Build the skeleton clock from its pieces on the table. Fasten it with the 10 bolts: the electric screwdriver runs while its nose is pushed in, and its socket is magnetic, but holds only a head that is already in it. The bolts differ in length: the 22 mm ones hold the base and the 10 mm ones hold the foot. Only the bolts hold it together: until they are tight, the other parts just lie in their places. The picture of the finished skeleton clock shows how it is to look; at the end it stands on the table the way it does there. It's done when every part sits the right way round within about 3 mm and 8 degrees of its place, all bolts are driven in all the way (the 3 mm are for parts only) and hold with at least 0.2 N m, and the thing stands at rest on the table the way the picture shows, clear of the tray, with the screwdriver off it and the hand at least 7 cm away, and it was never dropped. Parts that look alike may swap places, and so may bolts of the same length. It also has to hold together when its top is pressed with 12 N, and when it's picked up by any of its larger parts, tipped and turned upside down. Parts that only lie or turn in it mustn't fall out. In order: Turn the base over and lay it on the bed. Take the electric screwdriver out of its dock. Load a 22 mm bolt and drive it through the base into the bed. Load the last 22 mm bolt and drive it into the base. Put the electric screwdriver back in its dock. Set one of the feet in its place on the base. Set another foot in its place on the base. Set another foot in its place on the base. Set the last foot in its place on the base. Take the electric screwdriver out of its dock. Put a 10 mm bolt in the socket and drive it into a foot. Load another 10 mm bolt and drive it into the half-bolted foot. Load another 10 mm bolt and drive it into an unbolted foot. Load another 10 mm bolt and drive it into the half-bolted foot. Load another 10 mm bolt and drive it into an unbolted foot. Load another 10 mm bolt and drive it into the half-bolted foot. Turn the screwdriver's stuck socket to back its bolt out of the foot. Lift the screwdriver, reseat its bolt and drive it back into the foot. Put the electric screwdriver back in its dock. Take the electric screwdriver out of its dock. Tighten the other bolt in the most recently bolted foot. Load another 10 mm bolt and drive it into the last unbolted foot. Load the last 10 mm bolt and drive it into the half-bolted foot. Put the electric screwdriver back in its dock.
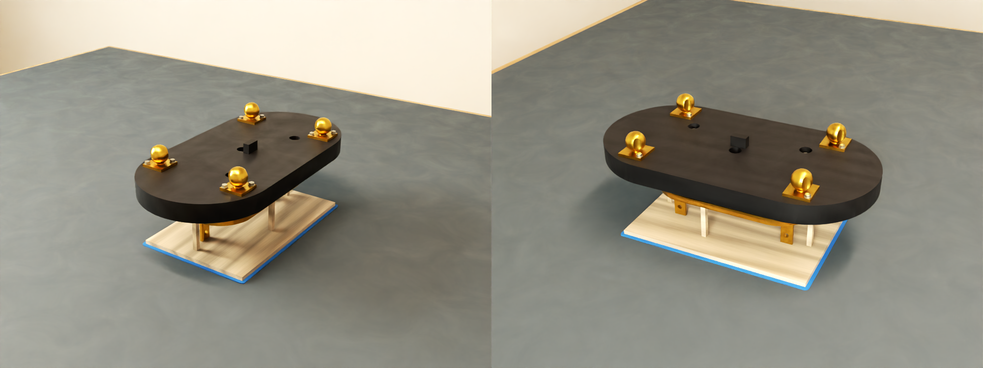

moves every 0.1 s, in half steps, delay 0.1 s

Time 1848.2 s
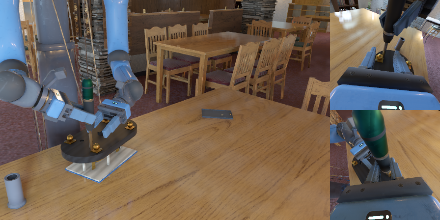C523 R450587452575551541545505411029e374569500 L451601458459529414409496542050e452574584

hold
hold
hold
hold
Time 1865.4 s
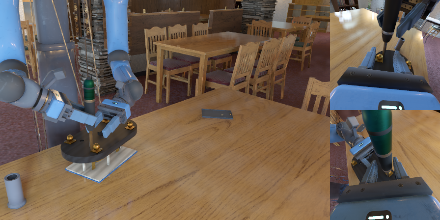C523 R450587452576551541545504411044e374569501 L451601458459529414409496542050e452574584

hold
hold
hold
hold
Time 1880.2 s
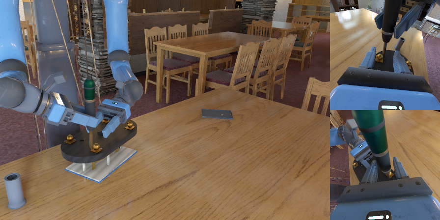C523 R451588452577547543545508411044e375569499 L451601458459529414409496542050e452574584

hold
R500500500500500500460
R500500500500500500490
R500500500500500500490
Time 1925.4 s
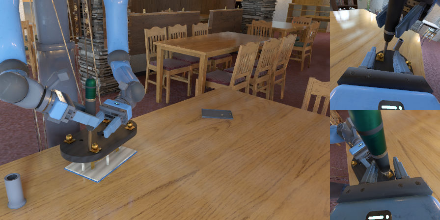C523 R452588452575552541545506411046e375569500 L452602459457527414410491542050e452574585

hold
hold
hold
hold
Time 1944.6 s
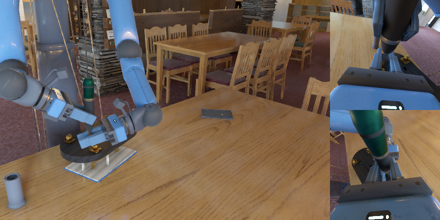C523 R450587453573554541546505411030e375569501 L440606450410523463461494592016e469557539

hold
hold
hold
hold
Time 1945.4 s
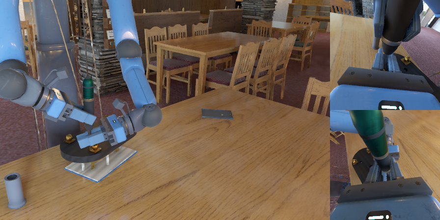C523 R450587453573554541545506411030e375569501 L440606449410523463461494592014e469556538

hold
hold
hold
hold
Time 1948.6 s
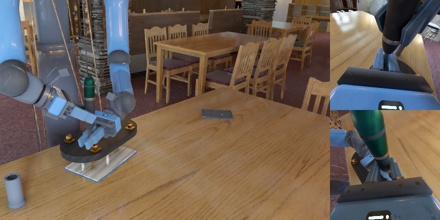C523 R450587454573556539545503411029e374570502 L444606446457524413410494543014e454573573

hold
hold
L501500504500498502500
hold
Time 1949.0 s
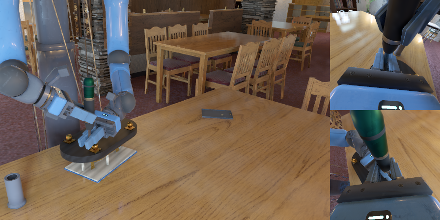C523 R450587454573556539546503411030e375570502 L444606446457524413410494543014e454573573

hold
hold
hold
hold
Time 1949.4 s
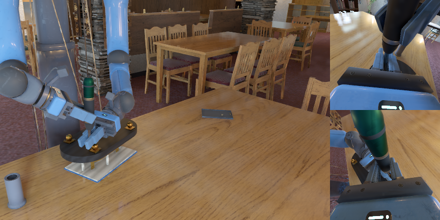C523 R450587454574555539545503411030e374570502 L444606446459524412409494541014e454573574

hold
L501502504
hold
hold
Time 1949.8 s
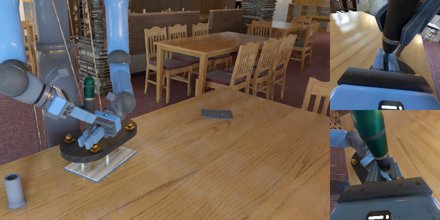C523 R450587454573556539545503411029e374570502 L444606446457524413410493543014e454573573

hold
hold
hold
hold
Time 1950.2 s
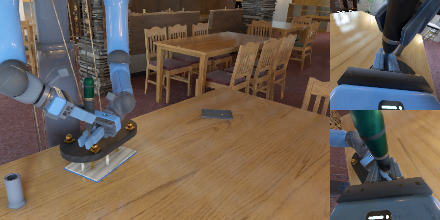C523 R450587454573556539545503411030e374570502 L444606446457524413410494543014e454573573

hold
hold
hold
hold
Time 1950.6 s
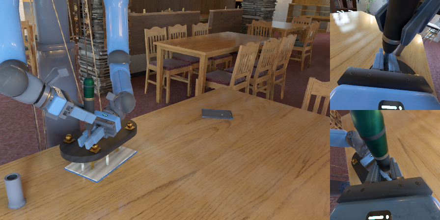C523 R450587454573556539545503411030e374570502 L444606446458524413410494542014e454573573

hold
hold
hold
hold
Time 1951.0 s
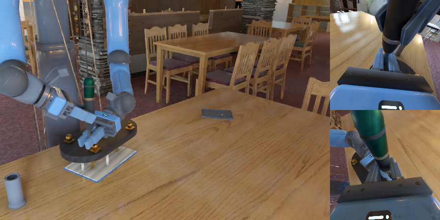C523 R450587454573556539545503411030e374570502 L444606446457524413410494542014e454573573

hold
hold
hold
hold
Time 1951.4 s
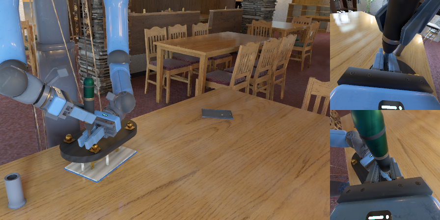C523 R450587454573556539545503411030e374570502 L444606446457524413410494543014e454573573

hold
hold
hold
L500500502502500500514
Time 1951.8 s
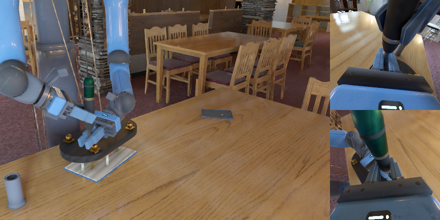C523 R450587454573556539545503411030e374570502 L444606446458524413410494542014e454573573

R500500500498500500500 L500500502502500502505
R502500498 L498500502505510503500
R502500498496500503500 L495502505508522501500
R499500496497500505500 L493500505508530501500
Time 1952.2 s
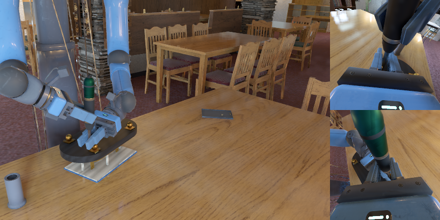C523 R450587453573555540546504411029e374570502 L444606447454526415411493546019e454573573

R497498496499500506500 L493500505504532501500
R497498496 L492500503500532502500
R497498496499502504500 L490498503498532500500
R497498496499500504500 L491498505496532501500
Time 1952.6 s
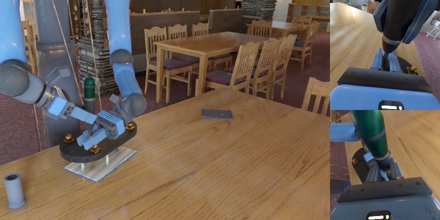C523 R450587453572557540545505411029e375569501 L442606447435527429425491565019e458570564

L493498507498532500500
L495498507498534500500
L493500507498534500500
L493500509498532500500
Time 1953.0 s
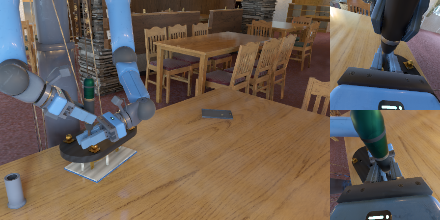C523 R450587453570558540546506411029e375569500 L441606449419525446443493582019e463566553

L495498509498532500500
L497498509500524502500
L499500504500512500500
L498500502
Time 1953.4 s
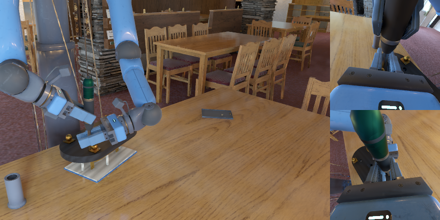C523 R450587453570559540545506411030e375569500 L440606450410524463460494592019e468558541

hold
L498500502500500500481
L500500502
hold
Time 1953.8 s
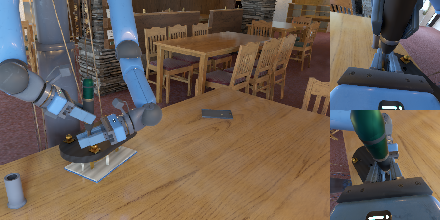C523 R450587453570560540546506411029e376569500 L440606450410524463461494592020e468557540

hold
hold
hold
hold
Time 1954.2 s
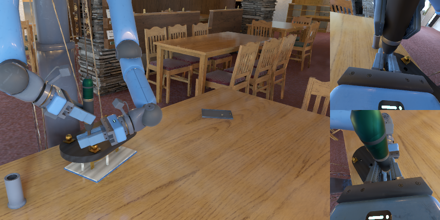C523 R449587452570560540545506411029e375569500 L440606450410524463461494592014e468557539

hold
hold
hold
hold
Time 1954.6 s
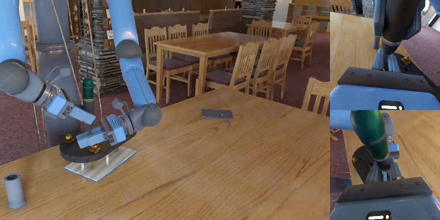C523 R449587452570560540546506411029e376569500 L439606449410524463461494592014e468557539

hold
hold
R504500501
hold
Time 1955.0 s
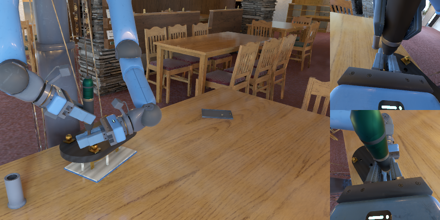C523 R449587452570560540546506411029e375569500 L439606449410524463461494592014e468557539

L503500508502498500500
R502500502499502496500 L505502505500492500500
R503500504497502496500 L507500505498486500500
R503500506495502497500 L507500503498482500500
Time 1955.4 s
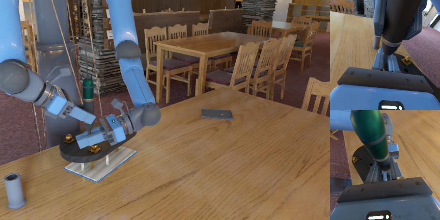C523 R449587452569560540546506411029e376569500 L439606449411524460458494591014e468558540

R503498506495500497500 L507500503498482500500
R503500508 L507502503498482500500
R503498508495500497500 L507502503498482500500
L507502503500480500500
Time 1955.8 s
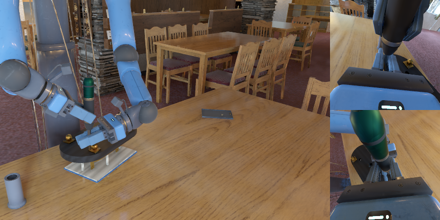C523 R449587453569562537545503411029e375569501 L440606448417523449446496584014e465563548

L507502503502482502500
L507502503502482502500
L507500503502482502500
R503500504 L506500501502482502500
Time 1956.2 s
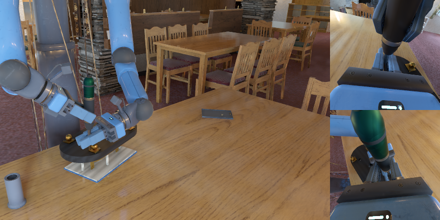C523 R449587453569562537545503411029e375570502 L441606448425523438436496576014e462567555

L507500503502480502500
L507500503502480500500
R503498504 L507500503502482502500
L507500503502482502500
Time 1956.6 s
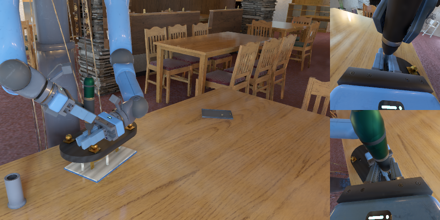C523 R450587454569562537545503411029e375570502 L441606447434523429426495567014e459569561

L507500503502480502500
L507502503502482502500
L507502505502484502500
L507502505502482502500
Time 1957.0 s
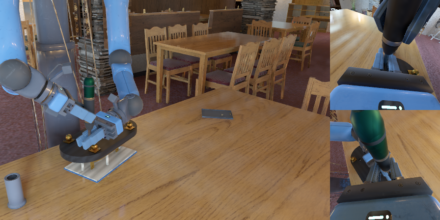C523 R450587454569562537545503411029e375570502 L442606446443524421418494557014e457571567

L507502503502480502500
L507502503502480502500
L507502505502482502500
hold
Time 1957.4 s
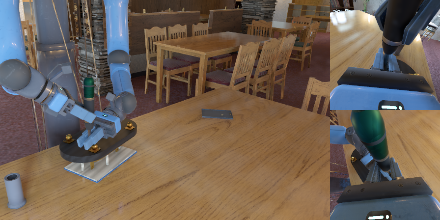C523 R449587454569562537545503411029e375570502 L443606446455525414411494545014e455572571

L503500506502496502500
hold
hold
hold
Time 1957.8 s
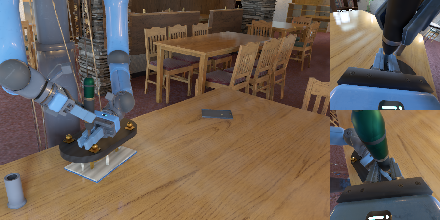C523 R450587454570562537545503411029e375570502 L444606446458525413409494542014e454573573

hold
hold
hold
hold
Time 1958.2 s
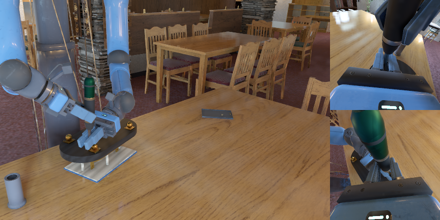C523 R450587454569562537545503411029e375569502 L444606446457525413410493543014e454573573

hold
hold
hold
hold
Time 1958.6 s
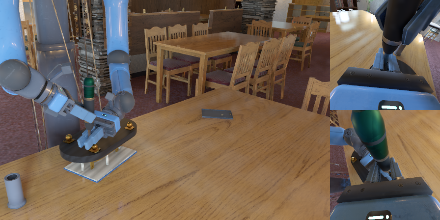C523 R450587454569562537545503411029e375570502 L444606446457525413410493543014e454573573

hold
hold
hold
hold
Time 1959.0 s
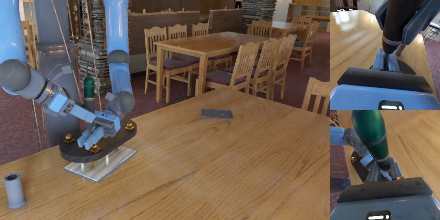C523 R450587454570561537545503411030e375570502 L444606446458525413410494542014e454573573

hold
hold
hold
hold
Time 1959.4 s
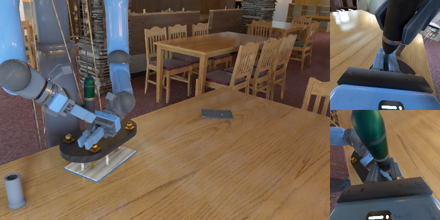C523 R450587454570561537545503411030e375570502 L444606446457525413410493542014e454573573

hold
hold
hold
hold
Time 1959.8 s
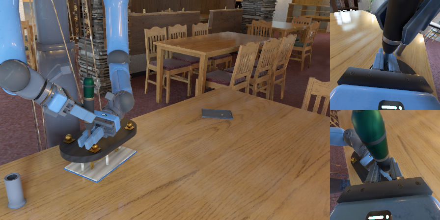C523 R450587454570561537545503411030e375570502 L444606446459526413409494541014e454573574

hold
hold
hold
hold
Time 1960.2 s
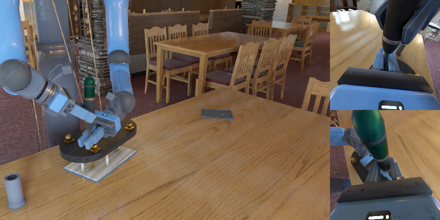C523 R450587454569561538545504411030e375569502 L444606446457525413410493542014e454573573

hold
hold
hold
hold
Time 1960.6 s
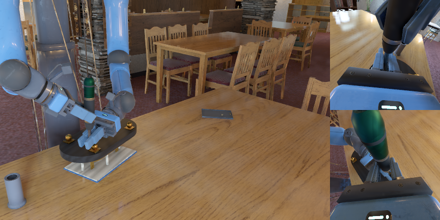C523 R450587453569562537545504411030e375569502 L444606446457525413410493542014e454573573

hold
hold
hold
hold
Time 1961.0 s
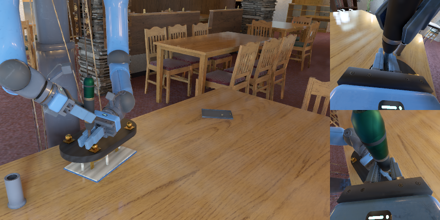C523 R450587453569562537545504411030e375569502 L444606446458525413410493542014e454573573

hold
hold
hold
hold
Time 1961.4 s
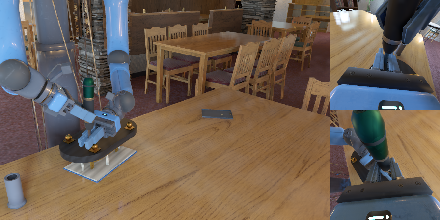C523 R449587453569562538545503411030e375569502 L444606446458525413410493542014e454573573

hold
hold
hold
hold
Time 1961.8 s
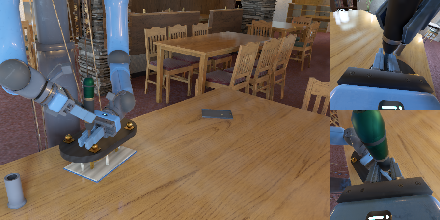C523 R450587453569562538546504411030e375569502 L444606446457525413410493542014e454573573

hold
hold
hold
hold
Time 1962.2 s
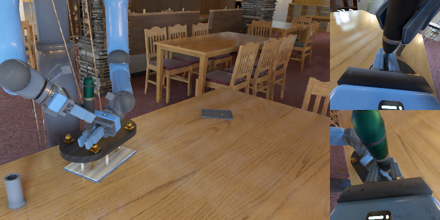C523 R449587454569561538545503411030e375570502 L444606446458525413410493542014e454573573

hold
hold
hold
hold
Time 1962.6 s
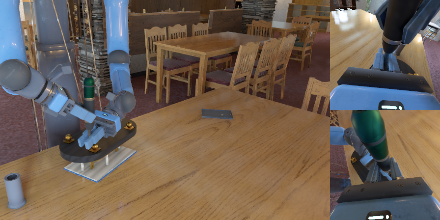C523 R450587454569562538545504411030e375569502 L444606446457526413410493543014e454573573

hold
hold
hold
hold
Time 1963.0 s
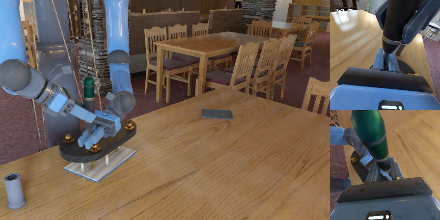C523 R450587454569562537545503411029e375569502 L444606446457525413410493542014e454573573

hold
hold
hold
hold
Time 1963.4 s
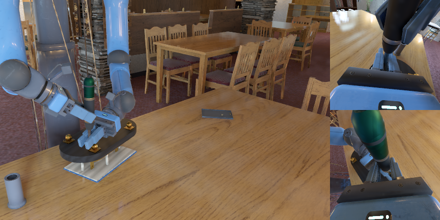C523 R450587454569562537545503411030e375570502 L444606446457525413410493543014e454573573

L500502500500498502515
L500502500500498502506
L500502500500498500500
hold
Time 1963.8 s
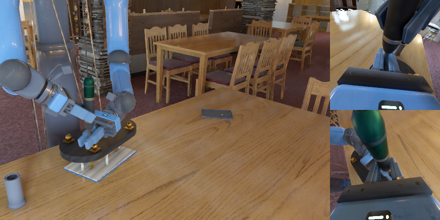C523 R449587454570561537545503411030e375569502 L444606446457525413410493542020e454573573

hold
hold
L502496502500500500504
L505494509
